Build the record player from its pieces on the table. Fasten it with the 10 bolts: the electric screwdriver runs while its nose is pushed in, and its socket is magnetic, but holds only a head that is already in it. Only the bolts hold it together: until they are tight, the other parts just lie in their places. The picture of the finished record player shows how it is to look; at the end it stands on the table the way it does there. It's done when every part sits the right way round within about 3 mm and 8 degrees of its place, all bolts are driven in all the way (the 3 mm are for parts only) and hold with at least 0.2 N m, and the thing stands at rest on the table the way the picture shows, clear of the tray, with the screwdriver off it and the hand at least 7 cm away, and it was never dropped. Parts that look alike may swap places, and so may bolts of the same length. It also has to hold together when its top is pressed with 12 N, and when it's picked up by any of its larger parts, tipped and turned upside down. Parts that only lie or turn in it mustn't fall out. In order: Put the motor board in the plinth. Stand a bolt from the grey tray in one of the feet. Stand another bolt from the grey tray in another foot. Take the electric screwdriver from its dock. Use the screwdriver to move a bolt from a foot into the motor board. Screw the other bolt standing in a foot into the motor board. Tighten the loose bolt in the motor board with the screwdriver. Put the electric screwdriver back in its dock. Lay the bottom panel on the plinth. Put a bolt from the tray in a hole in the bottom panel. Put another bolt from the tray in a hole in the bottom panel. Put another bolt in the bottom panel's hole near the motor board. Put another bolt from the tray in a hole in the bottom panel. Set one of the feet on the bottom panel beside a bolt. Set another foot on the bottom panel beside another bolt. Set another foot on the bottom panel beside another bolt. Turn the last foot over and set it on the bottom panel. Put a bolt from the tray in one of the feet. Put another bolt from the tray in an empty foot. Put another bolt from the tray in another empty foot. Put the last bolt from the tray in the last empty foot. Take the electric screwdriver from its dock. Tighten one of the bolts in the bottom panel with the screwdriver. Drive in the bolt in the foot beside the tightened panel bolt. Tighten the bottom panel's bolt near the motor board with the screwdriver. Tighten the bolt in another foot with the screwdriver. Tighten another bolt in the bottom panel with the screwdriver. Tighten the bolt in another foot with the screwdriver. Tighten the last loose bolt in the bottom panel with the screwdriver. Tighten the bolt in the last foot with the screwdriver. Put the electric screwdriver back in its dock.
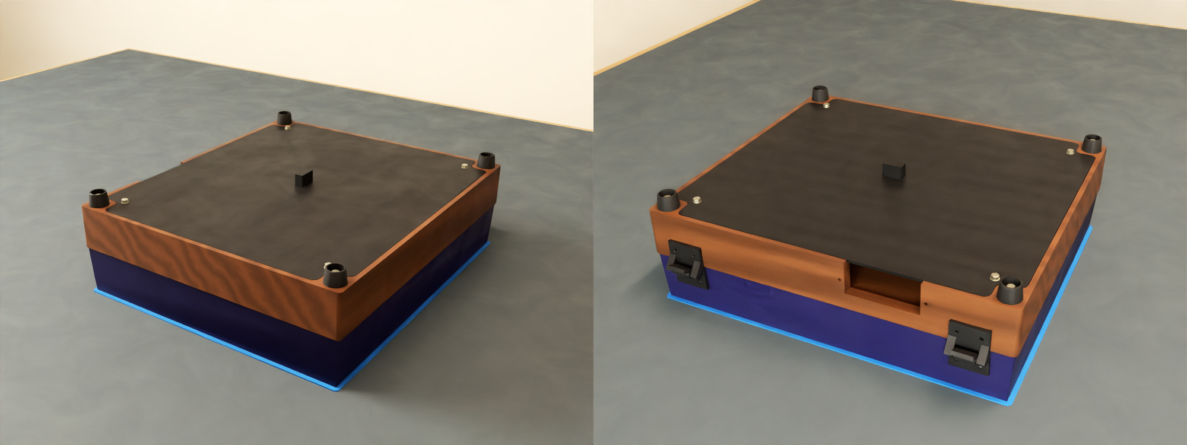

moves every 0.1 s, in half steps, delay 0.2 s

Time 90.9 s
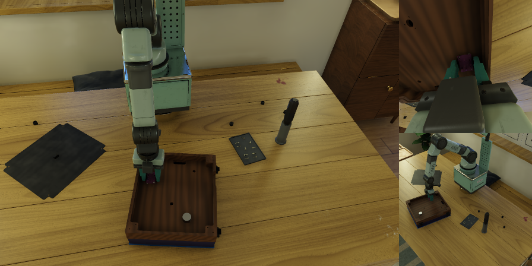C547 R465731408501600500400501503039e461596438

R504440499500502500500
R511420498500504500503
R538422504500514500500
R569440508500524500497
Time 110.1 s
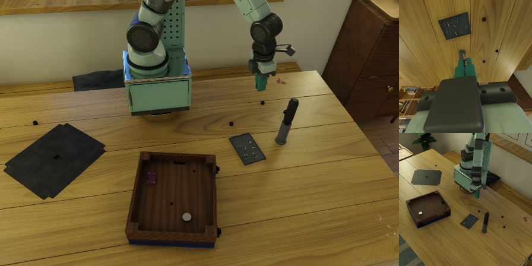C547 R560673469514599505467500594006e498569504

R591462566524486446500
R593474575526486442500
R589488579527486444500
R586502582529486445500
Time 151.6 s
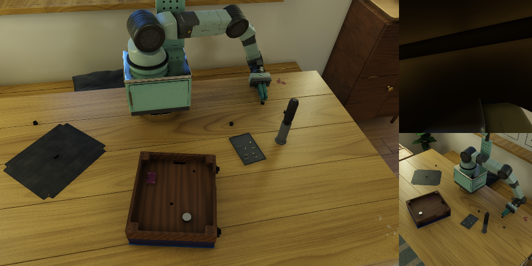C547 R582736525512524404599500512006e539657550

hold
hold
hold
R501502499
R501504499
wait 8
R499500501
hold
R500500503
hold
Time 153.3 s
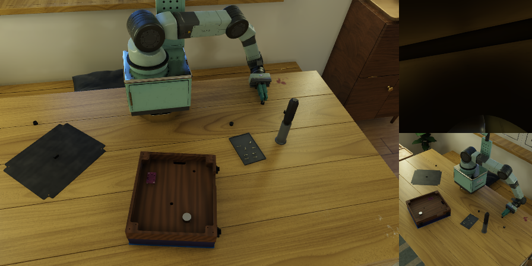C547 R582736525512524404599500512006e538657550

hold
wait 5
R499502499
R499504499
hold
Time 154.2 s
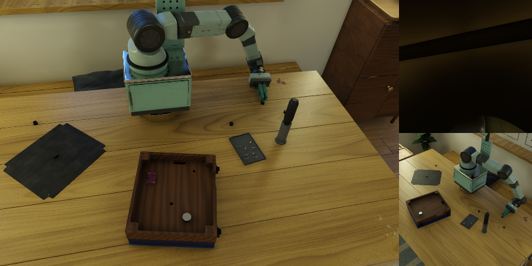C547 R582736526512524404599500512006e538657550

R500504500
hold
R500504500
hold
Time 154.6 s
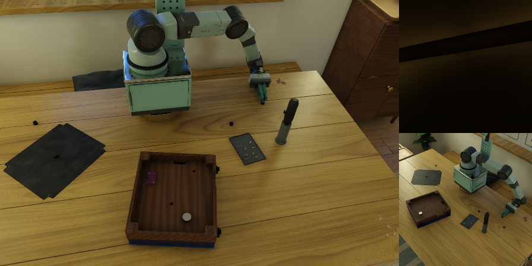C547 R582737525512524404599500512006e538658550

R500502500
hold
R500502500
hold
hold
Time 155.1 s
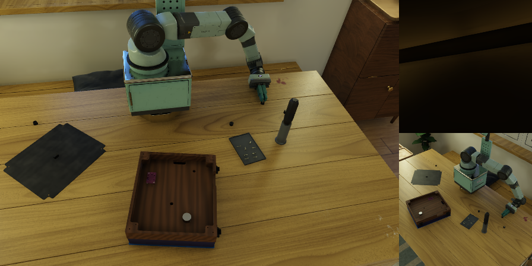C547 R582738525512524404599500512006e538658550

Re492496518
hold
hold
hold
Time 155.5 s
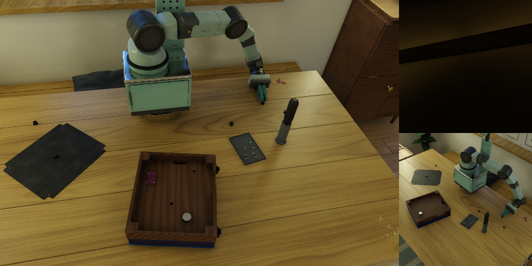C547 R582738525512524404599500512006e538658551

hold
hold
R500502500
hold
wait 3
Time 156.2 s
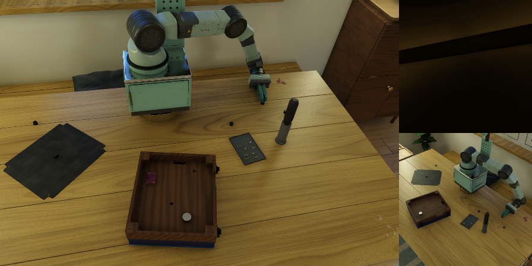C547 R582738525512524404599500512006e537658552

hold
Re497500508
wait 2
R500500500500500500514
R500500500500500500509
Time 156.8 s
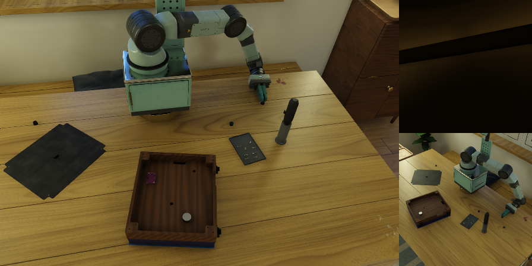C547 R582738525512524404599500512006e537658553

hold
hold
hold
hold
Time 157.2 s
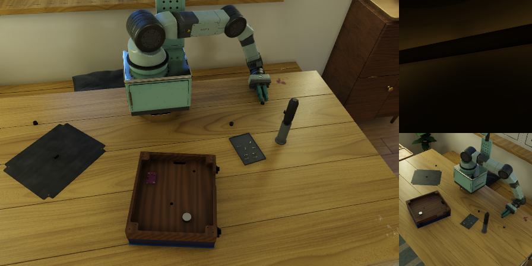C547 R582738525512524404599500512015e537658553

hold
hold
hold
hold
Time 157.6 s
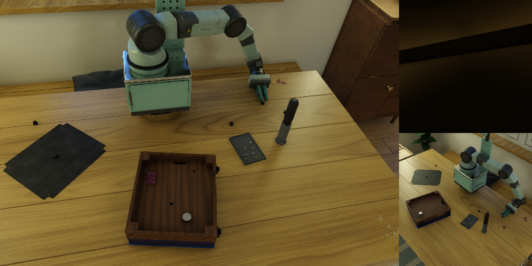C547 R582738525512524404599500512015e537658553

hold
hold
hold
hold
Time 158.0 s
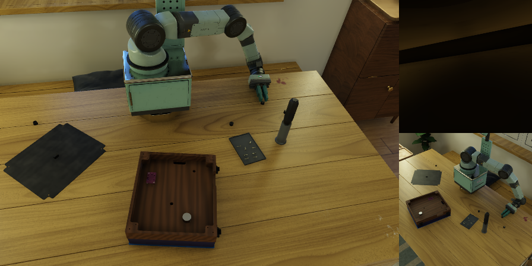C547 R582738525512524404599500512015e537658553

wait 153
R500498500
R501482499
R501460499
R501434499
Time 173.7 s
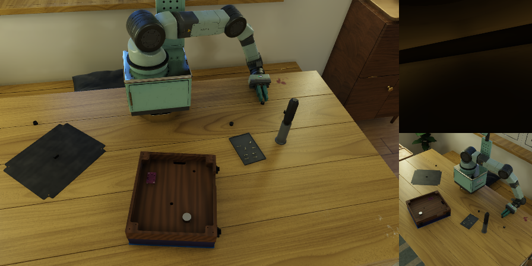C547 R582738525512524404599500512015e537658553

R501416501
R503402500
R503396497503504500504
R502396490507510502500
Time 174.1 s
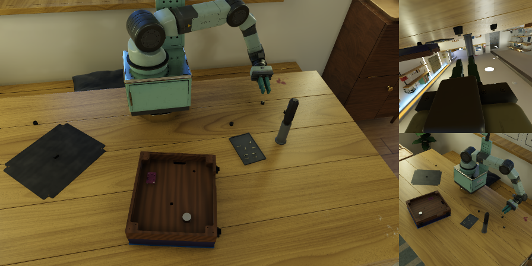C547 R583724525512524404599500512015e537646553

R504402483514516501500
R505408472524528500500
R506416465534538499504
R507438459540544497500
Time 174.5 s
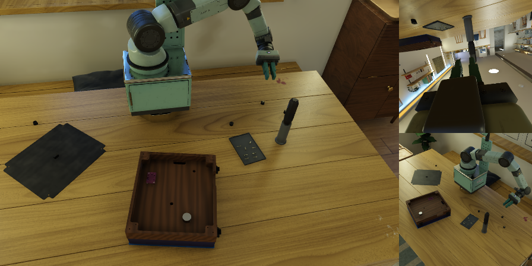C547 R583703523504532405600500504019e536626548

R508452458542546493504
R511464455542548490500
R513470457542548487503
R511478455541548483500
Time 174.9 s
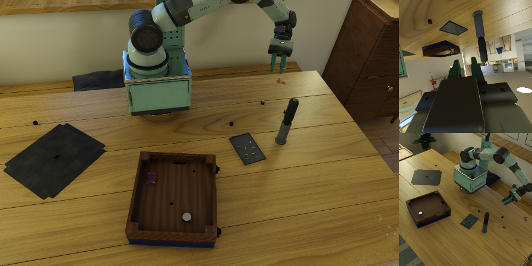C547 R585690515479557420596500474027e536613533

R511482455540548478504
R513488454537548475500
R514492456536548474503
R515492457532548469500
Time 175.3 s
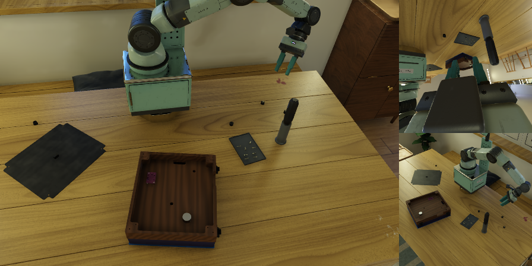C547 R587686506465580450582500442034e536607517

R514492456529548466504
R514490453526548466500
R514490450523548463503
R516490451519546461500
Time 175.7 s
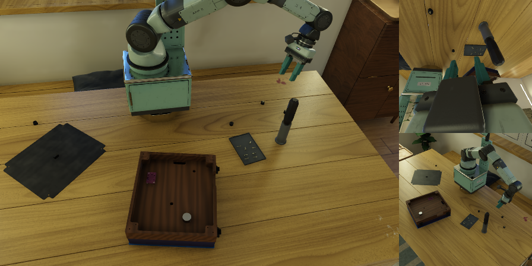C547 R590684496473594481557499418041e531600501

R516490449517546458504
R513488446514546458500
R512486441510548457504
R512486441504548456500
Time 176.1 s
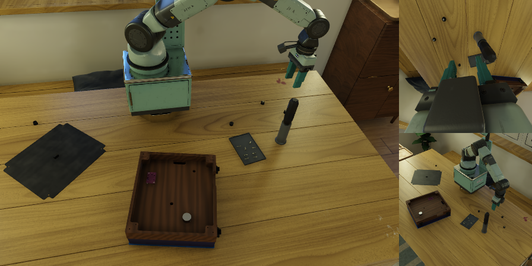C547 R593682486497600499527500404048e522591489

R511488440503546458500
R509496444499540463500
R507510454498530470500
R504522475497518481500
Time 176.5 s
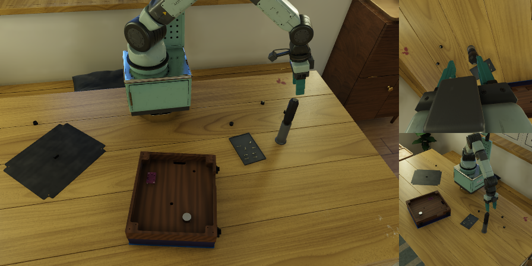C547 R595680473527596498493500400052e511582485

R501528489499508493505
R500520500
hold
R501500501500498500497
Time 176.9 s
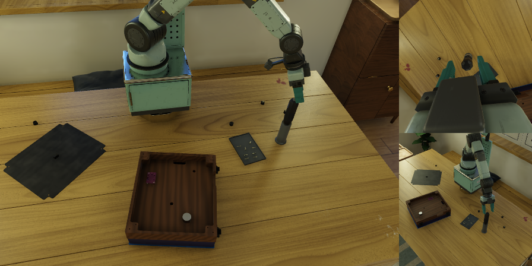C547 R596684469537593493481500402057e509581485

R500500500
R500500500500500500500
hold
hold
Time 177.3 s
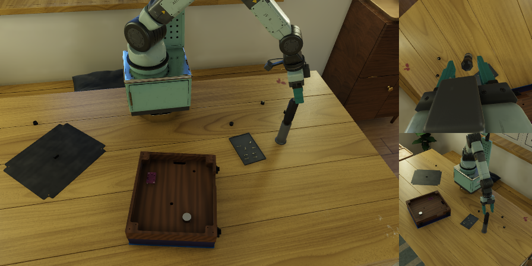C547 R596684469537593493482500402054e510582485

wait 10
R500506500
R500522500
R499540499
R499556499
R500562500
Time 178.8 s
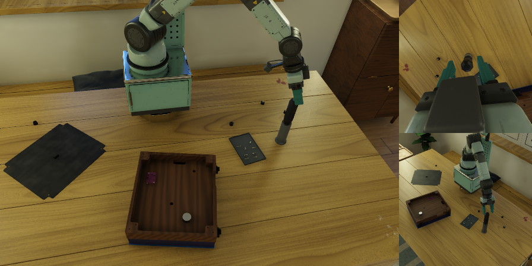C547 R596687469537593493482500402054e511582485

R500564500
R499558499
R497546500
R497532503
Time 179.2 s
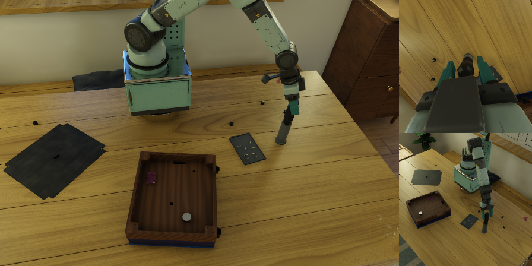C547 R596700469537593493482500402054e516588483

R499514501
hold
hold
R500500500500500500460
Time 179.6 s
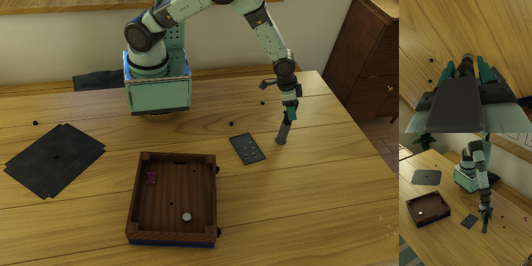C547 R596705469537593493482500402054e519591483

R500500500500500500460
R500500500500500500460
R500500500500500500490
R500500500500500500490
